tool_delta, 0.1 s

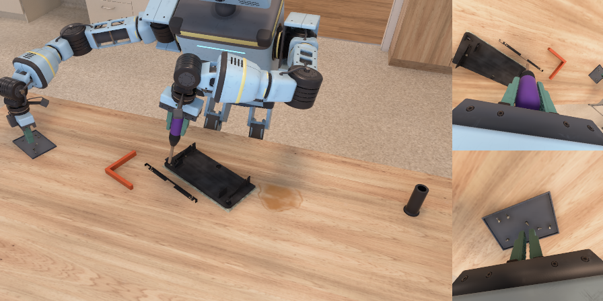R -705 903 1120, -2 100 -2, 67 0 -74, 8. L -136 697 920, -22 97 11, -93 -24 29, 34. Base. Camera 942, 1 65 76, 100 -1 0

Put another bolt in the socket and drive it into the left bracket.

R501501504500500497501 L500500499500500500491
